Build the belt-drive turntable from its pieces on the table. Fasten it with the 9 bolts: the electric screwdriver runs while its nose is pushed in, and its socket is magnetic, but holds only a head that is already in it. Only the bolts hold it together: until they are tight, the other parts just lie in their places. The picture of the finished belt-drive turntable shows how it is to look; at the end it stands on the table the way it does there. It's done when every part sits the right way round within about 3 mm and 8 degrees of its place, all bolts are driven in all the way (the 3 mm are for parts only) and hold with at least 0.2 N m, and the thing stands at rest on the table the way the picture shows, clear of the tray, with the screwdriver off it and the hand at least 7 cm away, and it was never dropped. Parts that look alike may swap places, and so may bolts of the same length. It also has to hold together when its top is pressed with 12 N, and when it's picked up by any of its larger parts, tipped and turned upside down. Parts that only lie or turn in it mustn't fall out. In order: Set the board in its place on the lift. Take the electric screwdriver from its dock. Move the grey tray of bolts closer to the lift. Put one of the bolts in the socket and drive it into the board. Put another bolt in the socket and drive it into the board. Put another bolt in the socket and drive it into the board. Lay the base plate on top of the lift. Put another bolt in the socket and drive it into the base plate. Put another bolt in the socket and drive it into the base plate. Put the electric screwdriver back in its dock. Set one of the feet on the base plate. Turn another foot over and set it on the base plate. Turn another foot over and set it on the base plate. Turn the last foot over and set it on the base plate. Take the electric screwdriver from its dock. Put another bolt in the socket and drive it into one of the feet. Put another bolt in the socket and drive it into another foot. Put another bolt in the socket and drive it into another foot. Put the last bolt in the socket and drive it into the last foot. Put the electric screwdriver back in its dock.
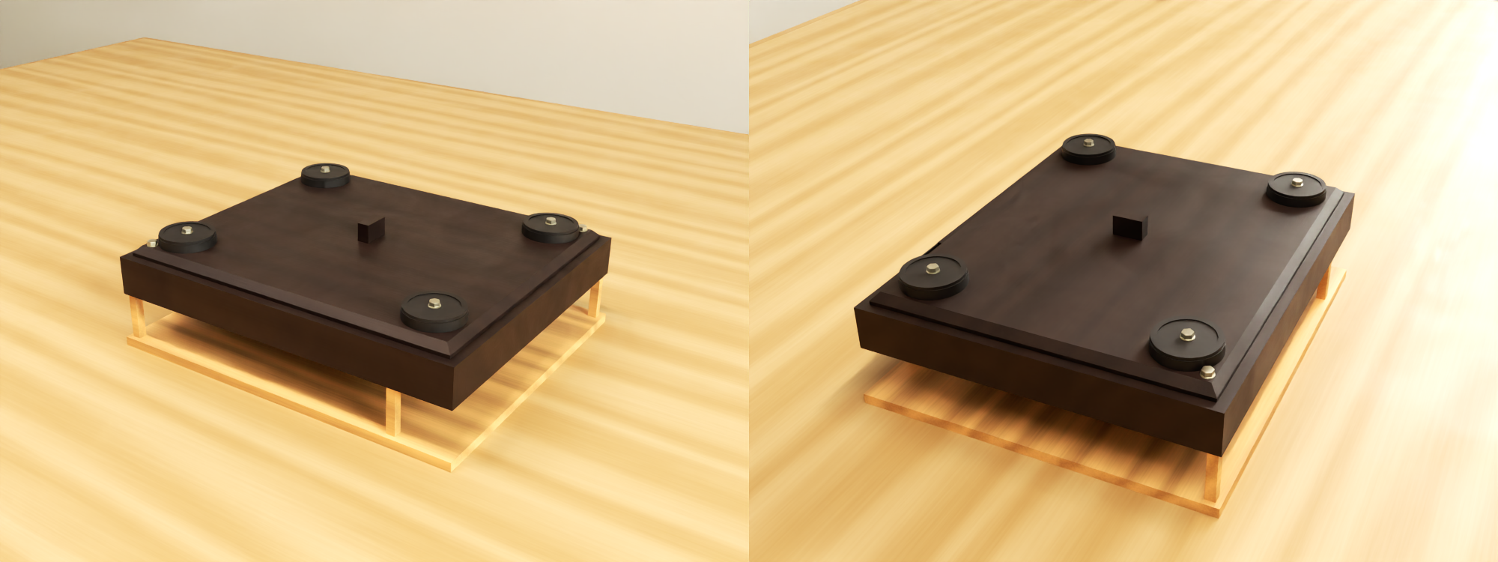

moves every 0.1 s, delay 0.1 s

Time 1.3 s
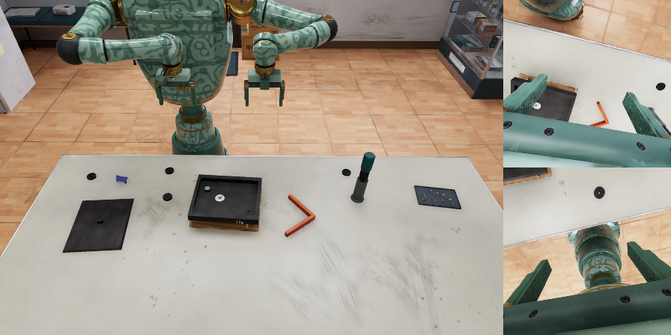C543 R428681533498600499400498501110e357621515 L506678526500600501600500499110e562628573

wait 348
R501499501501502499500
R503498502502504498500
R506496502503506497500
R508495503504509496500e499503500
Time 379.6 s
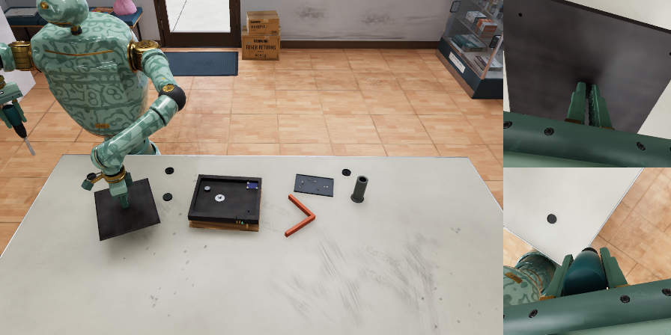C543 R296681500518597481431499428037e218640530 L391728450500600499459501591007e430661511

L548492510500482500500
L548492510500482500500
L547493511500482500500
L547493511500482500500
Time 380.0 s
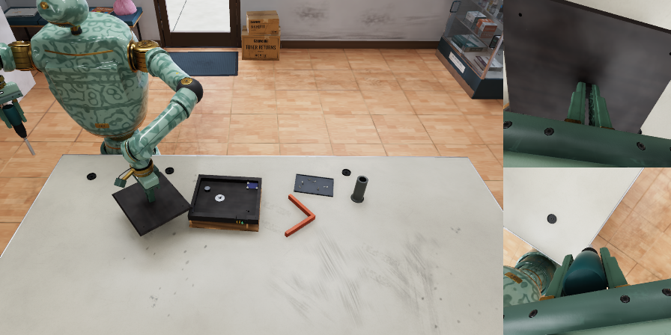C543 R296681500518597481431499428037e218640530 L413725454500600498435501576007e444660520

L548492509500482500500
L549492509501482500500
L549493509501482500500
L549493509500482499500
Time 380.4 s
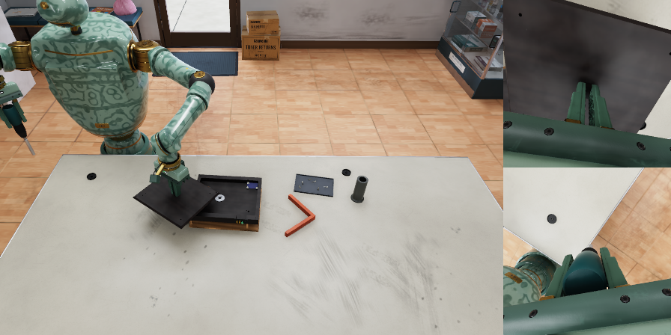C543 R296681500518597481431499428037e218640530 L434722458500600499417500556007e453659528

L547493508500482499500
L546493508500482500500
L547493509500482500500
L546494510500483499500
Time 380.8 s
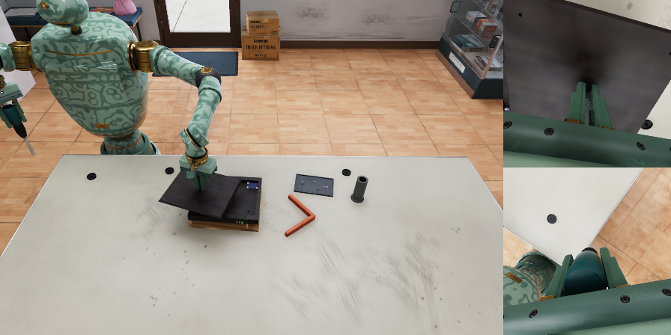C543 R296681500518597481431499428037e218640530 L455719462500600499405500531007e458658534

L538501509500486499500
L528509506500490499500
L515515502500495499500
L506518500
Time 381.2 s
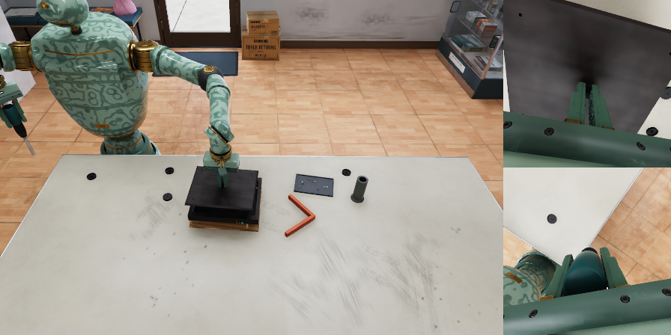C543 R296681500518597481431499428037e218640530 L472720465500600499400500510007e459659536

L501516500499499500500
L500511501
hold
L500500501
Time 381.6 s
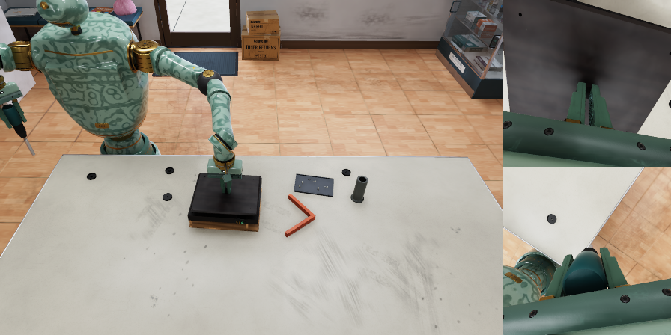C543 R296681500518597481431499428037e218640530 L473727465501600499400501507007e458662535

hold
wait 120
L499499501
L499501500
L499502500
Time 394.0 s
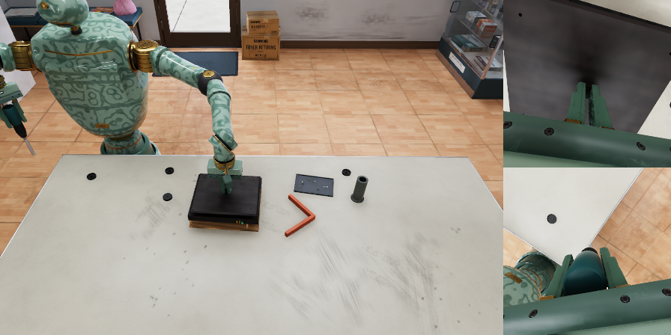C543 R296681500518597481431499428037e218640530 L473728465501600499400501507007e459662535

L499502501
L499501501
L499501501
L499501501
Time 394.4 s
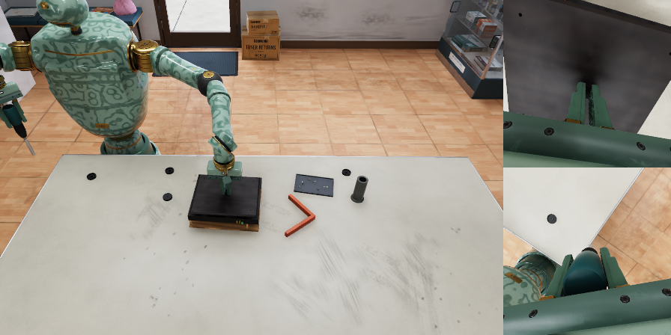C543 R296681500518597481431499428037e218640530 L473729465501600499400501507007e458663535

L500502501
hold
L500502500
hold
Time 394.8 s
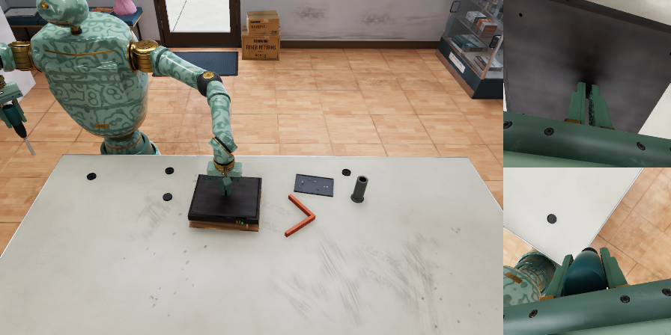C543 R296681500518597481431499428037e218640530 L473730465500600499400500508007e458663535

L500499501500500500500
hold
hold
hold
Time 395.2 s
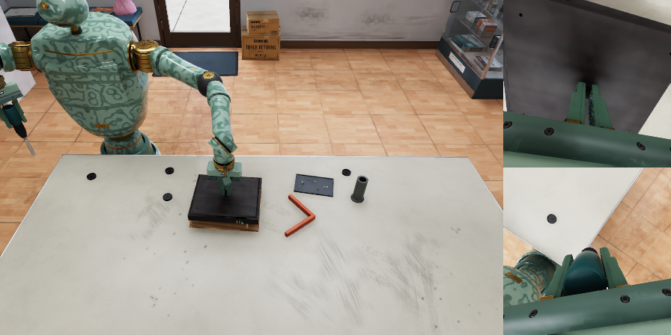C543 R296681500518597481431499428037e218640530 L473730465500600499400501508007e458663535

hold
hold
hold
hold
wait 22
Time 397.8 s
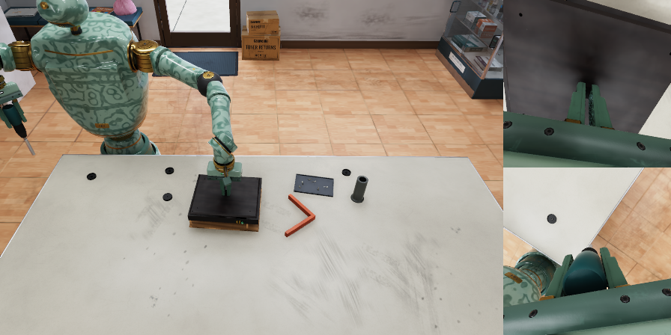C543 R296681500518597481431499428037e218640530 L473730465500600499400500508007e458663535

hold
hold
hold
hold
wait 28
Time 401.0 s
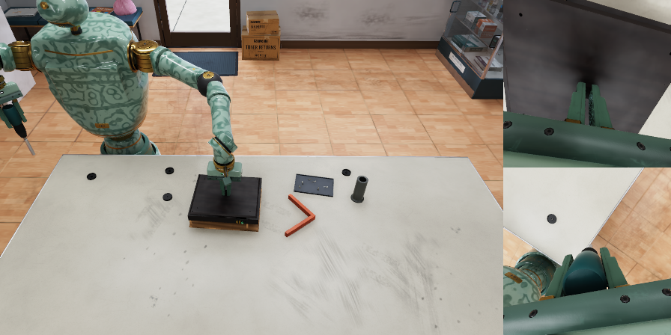C543 R296681500518597481431499428037e218640530 L473730465500600499400500508007e458663535

hold
hold
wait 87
L500499500500500500515
hold
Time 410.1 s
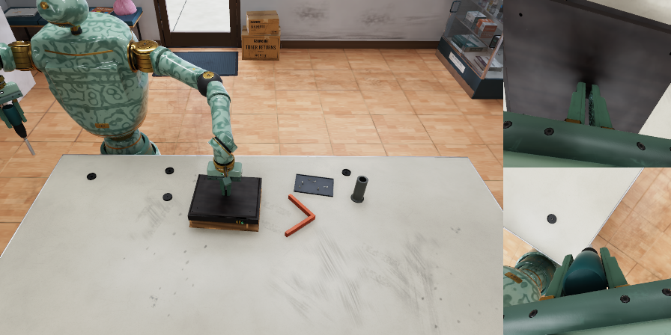C543 R296681500518597481431499428037e218640530 L473730465500600499400500508008e458663535

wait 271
L500499501
R502498497 L500494501
R505497491500501500500 L500488501
R510495482500503500500 L496480503500496500500
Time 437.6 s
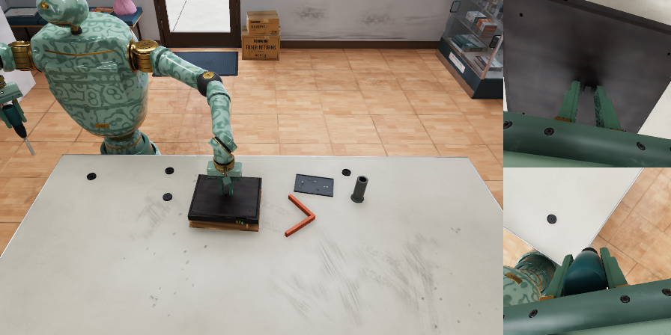C543 R296681500518597481431499428037e218640530 L473729465500600499400500508022e458663535

R515494473500505500500 L489475506500491500496
R519493465500506500500 L475481514500482500500
R522493459499506500500 L463491521500472500494
R521493461499506500500 L457497523500467500500
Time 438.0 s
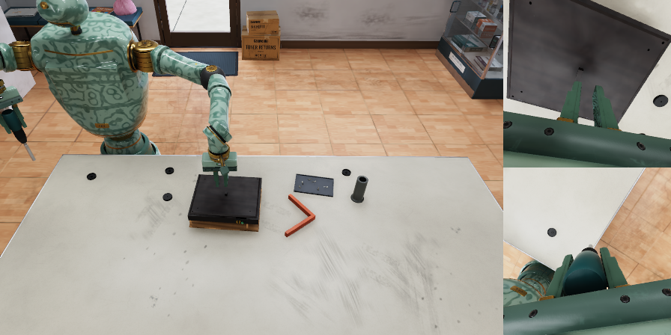C543 R302679488516597481427499432037e226638523 L467721468501600499400501493018e462659540

R518494466499505500500 L455499523501466500497
R513495475499503499500 L455499523501466501500
R508496484499502499500 L455499524501466501497
R503497493 L455498524500466501500
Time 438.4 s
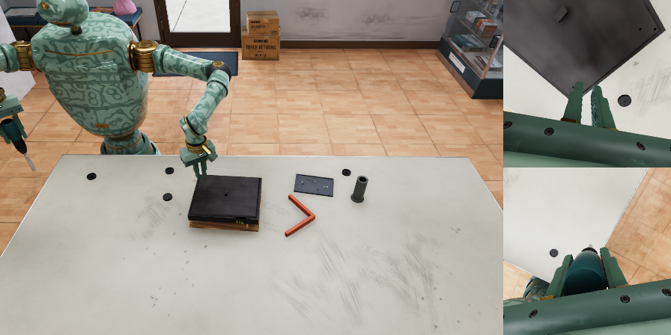C543 R310677473515597480422499437037e238637515 L448720478502600499416501445013e466660548

R500498498499501500500 L456499525500466501500
L460499522501469501500
R500498501 L463499518501473501500
L472499513501480501500
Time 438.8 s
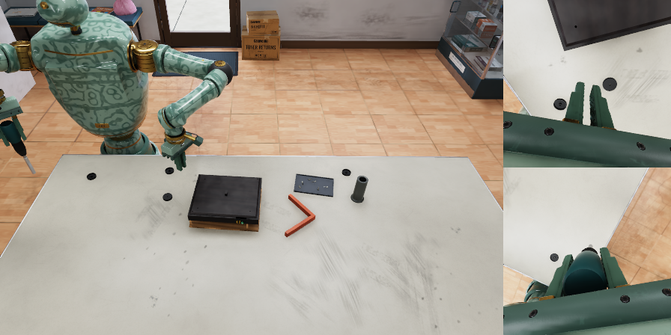C543 R310677471515597479421498439037e239637515 L430719488502600500452500412010e467661550

L483499510501487501503
L492499506500494500500
L497500502500498500496
hold
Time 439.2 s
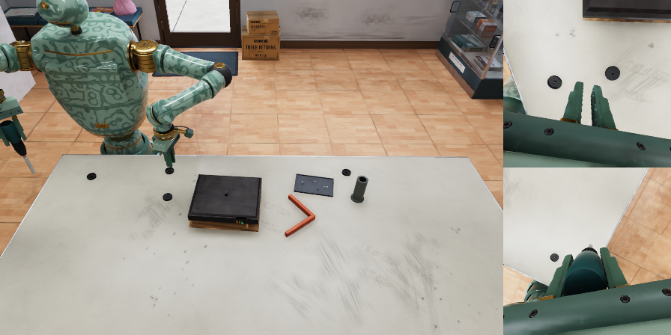C543 R311676471515597479421499439037e239637515 L422719492502600500472501404013e466662549

hold
hold
hold
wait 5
B500501500
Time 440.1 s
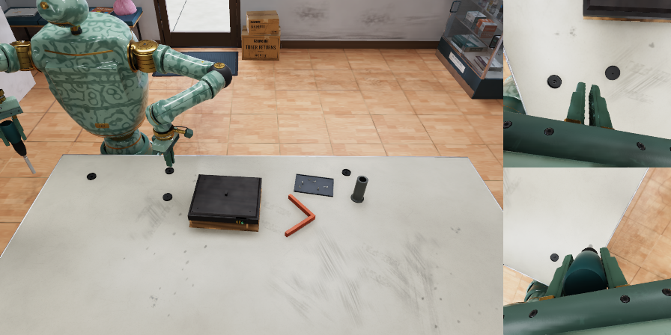C543 R311677471515597479421499439037e239637515 L421719492501600501473501404008e466662549

B500505500
B500510500
B500516500
B500522500
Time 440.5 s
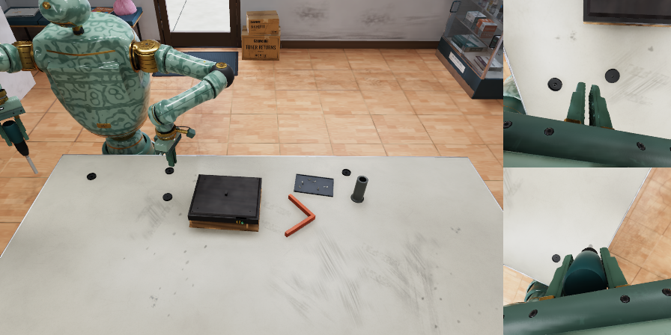C543 R313677471515597479421499439037e241637515 L424719492501600501473501404008e468662549

B501527500
B501532499
B500538499
L501499501 B500542500
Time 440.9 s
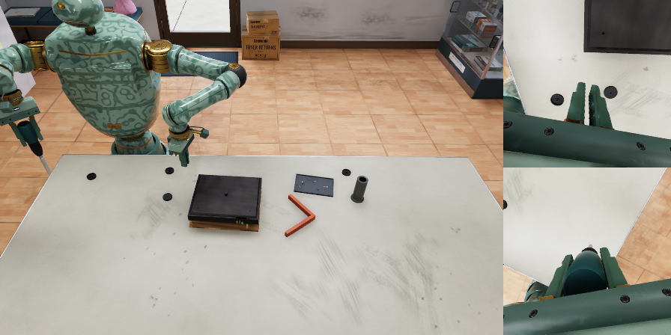C543 R326677470515597479421499439037e253637514 L437719491501600501472501404008e480662548

B501546500
B501550500
B501553499
B501556499
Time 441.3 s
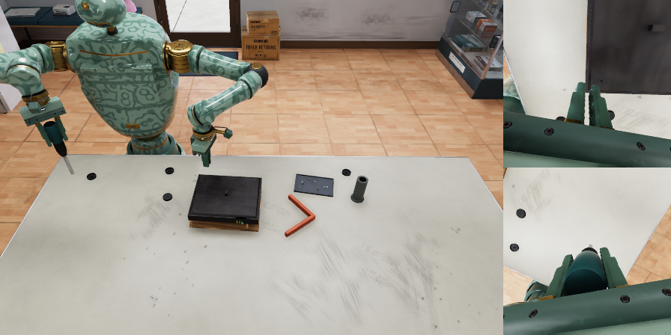C543 R347677470515597479421499439037e273637514 L458719491501600501473501404008e500662548

B500559500
B500560500
B501561499
B501563499
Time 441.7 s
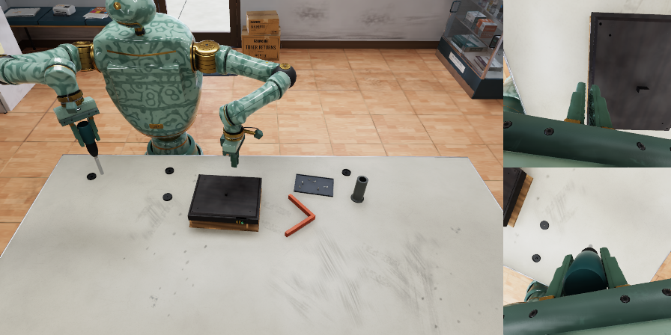C543 R372676470515597479421499439037e298637513 L483719490501600501472501404008e525662547

B501561500
B501561500
B501561499
B501558499
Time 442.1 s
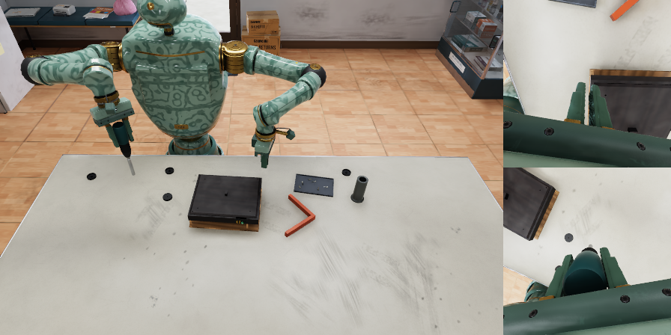C543 R399677469515597479421499439037e325637513 L510719489501600501472501404008e552662546

B501557500
B500555500
B500551500
B501548500
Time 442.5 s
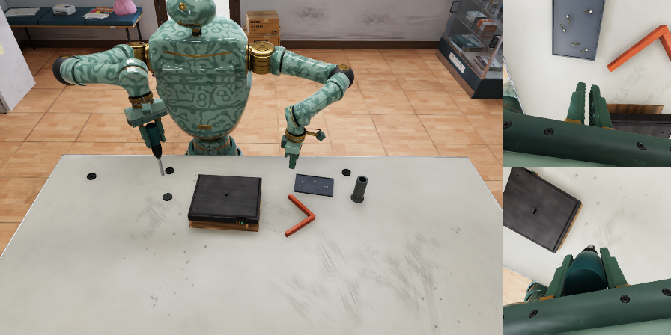C543 R424677468515597479421499439037e350637512 L535719488501600501472501404008e577662545

B501543499
B500539499
B500533500
B501529500
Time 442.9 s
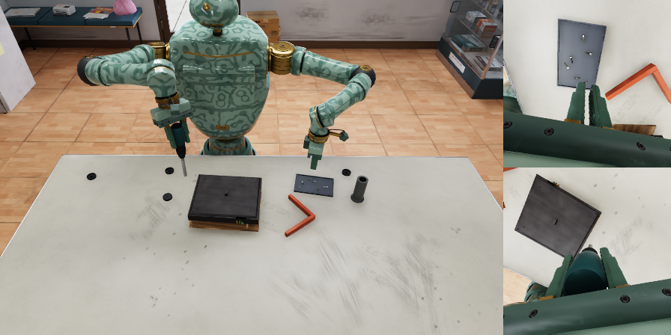C543 R442677467515597479421498439037e369637512 L553719488501600501472501404008e596662544

B501524500
B500519500
B500512500
B500506500
